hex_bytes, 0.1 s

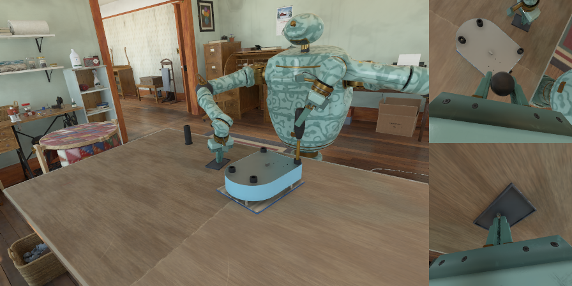R -17 515 1083, -13 95 28, -91 0 -41, 3. L 286 279 864, -46 87 18, 36 0 93, 37. Base. Camera 535, -3 37 93, 100 8 0

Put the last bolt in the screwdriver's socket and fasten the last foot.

7E67FE7B7800800800FFF800800800800800800C0C800800800
